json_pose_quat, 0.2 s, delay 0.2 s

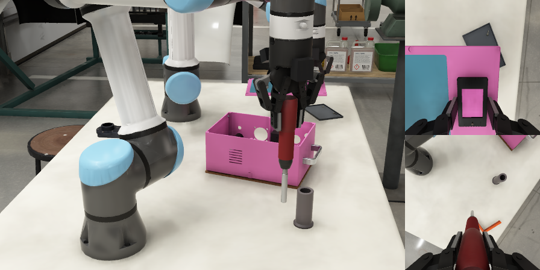R 439 -481 343, 0 0 -100, 87 49 0, 37. L 532 406 156, 4 1 -100, 100 0 4, 48. Camera 427 -1422 690, -14 91 -38, 99 15 -2
{"right": {"position": [0.439, -0.481, 0.343], "rotation": [0.001, 0.503, 0.864, -0.002], "gripper": 0.037}, "left": {"position": [0.532, 0.406, 0.156], "rotation": [0.011, 0.706, 0.708, 0.015], "gripper": 0.048}}

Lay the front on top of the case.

{"right": {"position": [0.439, -0.481, 0.344], "rotation": [0.000, 0.503, 0.864, 0.000], "gripper": 0.027}, "left": {"position": [0.532, 0.307, 0.171], "rotation": [0.009, 0.728, 0.685, 0.009], "gripper": 0.034}}
